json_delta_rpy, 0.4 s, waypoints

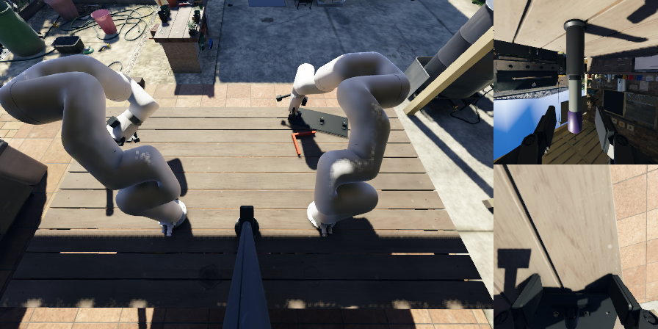R 646 -264 16, 0 1 -100, 96 -29 0, 89. L 332 618 158, -65 72 -26, -74 -67 0, 56. Camera -97 0 788, 46 0 -89, 0 -100 0

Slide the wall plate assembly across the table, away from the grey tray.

{"right": {"position": {"x": 4.6, "y": -44.2, "z": -2.9}, "rotation": {"roll": -0.5, "pitch": 0.1, "yaw": -7.5}, "grip": 0.99}, "left": {"position": {"x": 0.2, "y": -0.2, "z": 0.0}, "rotation": {"roll": -0.3, "pitch": -0.3, "yaw": -0.3}, "grip": 0.62}}
